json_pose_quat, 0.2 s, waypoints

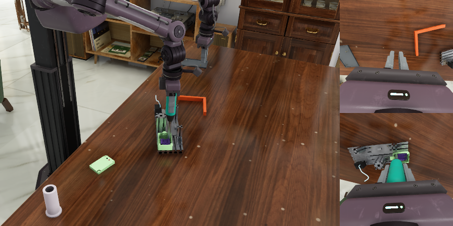R 536 -174 182, 1 -1 -100, 43 -90 1, 36. L 525 301 172, 0 0 -100, -2 -100 0, 12. Base. Camera 899 -1228 873, -28 79 -54, 93 35 4
{"right": {"position": [0.536, -0.174, 0.182], "rotation": [0.004, 0.975, 0.222, 0.003], "gripper": 0.036}, "left": {"position": [0.525, 0.301, 0.172], "rotation": [0.001, 1.000, -0.008, 0.002], "gripper": 0.012}, "base": [0.000, 0.000, 0.000]}

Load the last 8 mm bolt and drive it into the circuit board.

{"right": {"position": [0.536, -0.176, 0.183], "rotation": [0.000, 0.974, 0.226, 0.002], "gripper": 0.026}, "left": {"position": [0.525, 0.301, 0.173]}}
